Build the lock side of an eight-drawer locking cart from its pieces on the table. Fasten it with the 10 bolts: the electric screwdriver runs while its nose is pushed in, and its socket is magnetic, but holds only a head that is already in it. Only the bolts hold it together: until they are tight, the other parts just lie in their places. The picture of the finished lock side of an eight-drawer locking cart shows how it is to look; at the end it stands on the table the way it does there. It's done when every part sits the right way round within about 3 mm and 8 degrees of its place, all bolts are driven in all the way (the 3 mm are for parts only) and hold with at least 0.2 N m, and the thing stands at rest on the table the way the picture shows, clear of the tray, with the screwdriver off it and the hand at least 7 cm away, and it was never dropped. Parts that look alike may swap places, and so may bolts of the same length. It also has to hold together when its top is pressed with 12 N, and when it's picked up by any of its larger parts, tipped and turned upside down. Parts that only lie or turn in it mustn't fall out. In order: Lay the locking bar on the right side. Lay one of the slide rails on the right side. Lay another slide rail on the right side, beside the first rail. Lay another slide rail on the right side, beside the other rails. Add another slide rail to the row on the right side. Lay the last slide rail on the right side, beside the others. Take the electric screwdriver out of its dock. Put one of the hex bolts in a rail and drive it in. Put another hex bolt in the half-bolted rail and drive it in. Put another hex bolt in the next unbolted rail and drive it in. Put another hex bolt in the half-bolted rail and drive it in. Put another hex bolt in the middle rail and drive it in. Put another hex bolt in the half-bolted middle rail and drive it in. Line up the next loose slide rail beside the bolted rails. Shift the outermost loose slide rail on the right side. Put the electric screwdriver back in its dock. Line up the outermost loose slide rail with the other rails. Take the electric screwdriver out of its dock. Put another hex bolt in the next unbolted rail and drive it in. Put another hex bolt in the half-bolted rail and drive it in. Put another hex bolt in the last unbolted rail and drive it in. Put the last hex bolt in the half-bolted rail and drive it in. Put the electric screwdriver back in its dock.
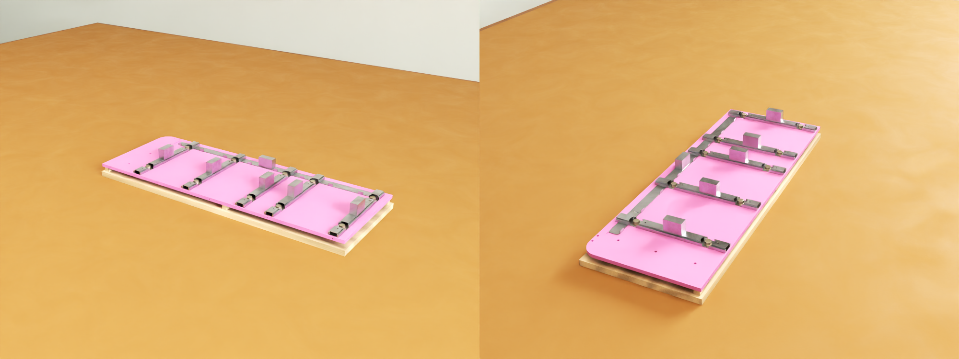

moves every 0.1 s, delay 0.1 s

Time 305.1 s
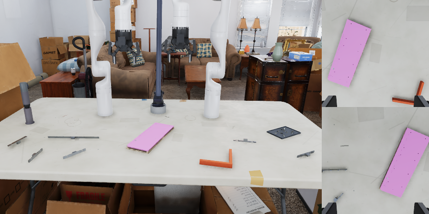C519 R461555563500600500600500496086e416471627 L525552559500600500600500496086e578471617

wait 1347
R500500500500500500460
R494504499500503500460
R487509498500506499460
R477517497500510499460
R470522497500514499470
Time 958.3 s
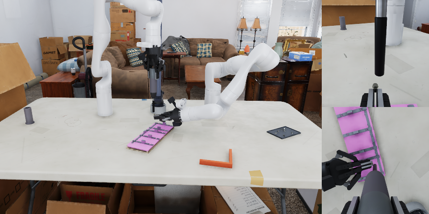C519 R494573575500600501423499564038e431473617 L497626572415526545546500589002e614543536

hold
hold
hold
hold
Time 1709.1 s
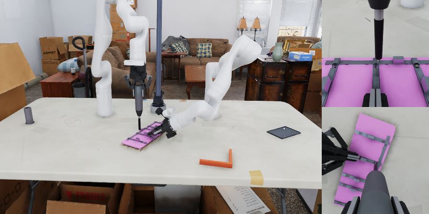C519 R477590556500600501402500519038e436475613 L491638546427553542551501586000e593534534

hold
hold
hold
hold
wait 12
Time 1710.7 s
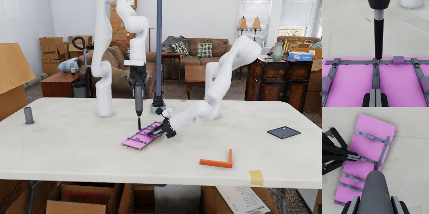C519 R477590556500600501402500519038e436475613 L491638546427553542551501586000e593534534

hold
hold
hold
hold
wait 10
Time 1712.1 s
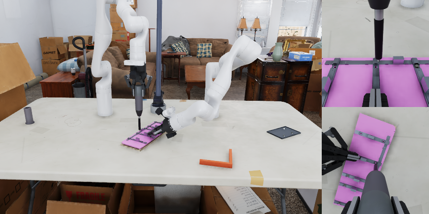C519 R477590556500600501402500519038e436475613 L491638546427553542551501586000e593534534

hold
hold
hold
hold
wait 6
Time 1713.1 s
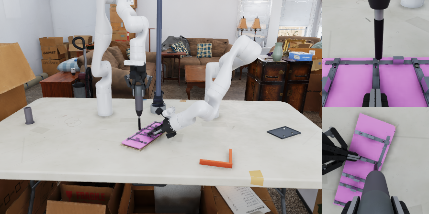C519 R477590556500600501402500519038e436475613 L491638546427553542551501586000e593534534

hold
hold
hold
hold
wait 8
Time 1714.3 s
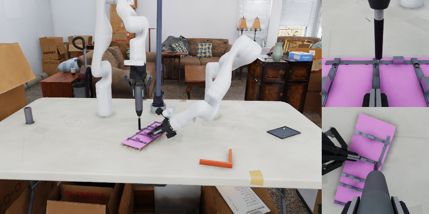C519 R477590556500600501402500519038e436475613 L491638546427553542551501586000e593534534

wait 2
R500500499
R500501498
R499503498
R499502498
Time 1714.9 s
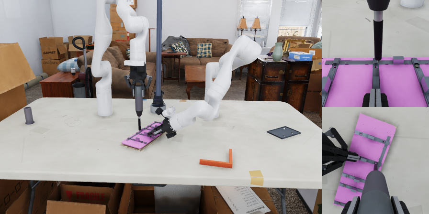C519 R477590555500600501402500519038e436475612 L491638546427553543551501586000e593534534

R499502498
R500501499
R500502499
R500500500
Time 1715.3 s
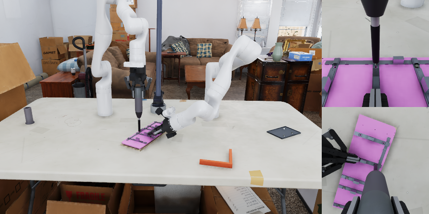C519 R477592554500600501402500519038e437475612 L491638546427553543551501586000e593534534

hold
R500498500
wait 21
R500500500
R500502500
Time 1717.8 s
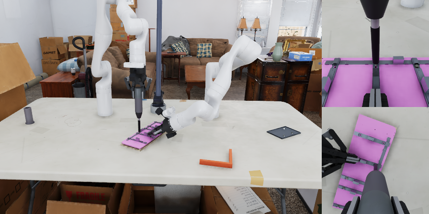C519 R477592554500600501402500519038e437475611 L491638546427553543551501586000e593534534

R500503500
R501502500
R501502500
R500503500
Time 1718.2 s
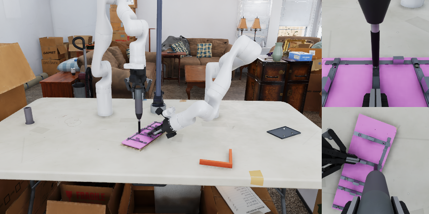C519 R477594554500600501402500519038e437476611 L491638546427553543551501586000e593534534

R500502500
R500501500
hold
hold
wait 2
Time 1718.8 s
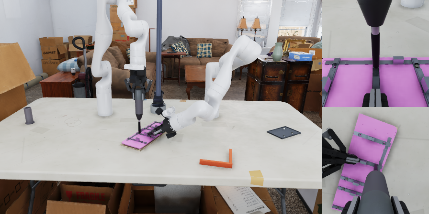C519 R477594554500600501402500519038e438476611 L491638546427553543551501586000e593534534

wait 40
R499500500
R499499500
hold
R499499500
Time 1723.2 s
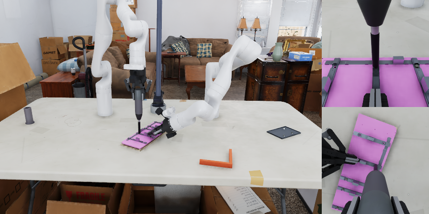C519 R477594554500600500402500519038e437476611 L491638546427553543551501586000e593534534

hold
hold
R501499500
hold
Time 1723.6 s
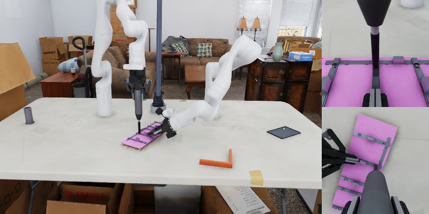C519 R476594554501600500402501519038e437476611 L491638546427553543551501586000e593534534

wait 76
R500500500
R500501500
R500503500
R500505500
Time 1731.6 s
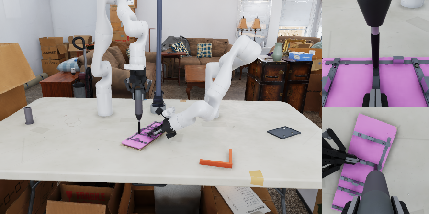C519 R477594554500600501402500519038e437476611 L491638546427553542551501586000e593534534

hold
hold
R500503500
R500504500
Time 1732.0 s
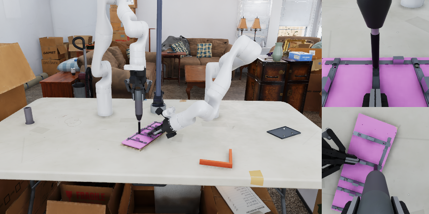C519 R477595554500600501402500519038e438476610 L491638546427553542551501586000e593534534

hold
hold
hold
hold
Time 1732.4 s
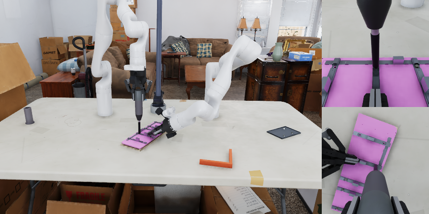C519 R477595554500600501402500519038e438476610 L491638546427553542551501586000e593534534

hold
R499504501
hold
R500504500
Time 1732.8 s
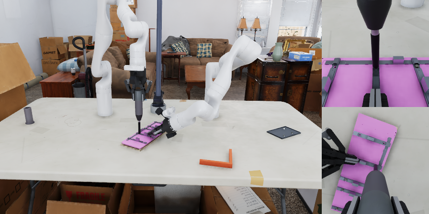C519 R477595554500600500402500519038e438476610 L491638546427553542551501586000e593534534

hold
hold
hold
hold
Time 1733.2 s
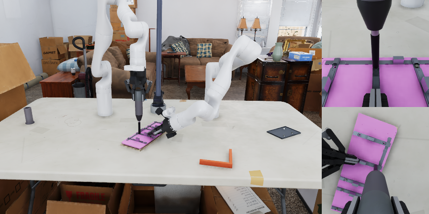C519 R477595554500600501402500519038e438476610 L491638546427553542551501586000e593534534

R500504500
hold
hold
R500504501
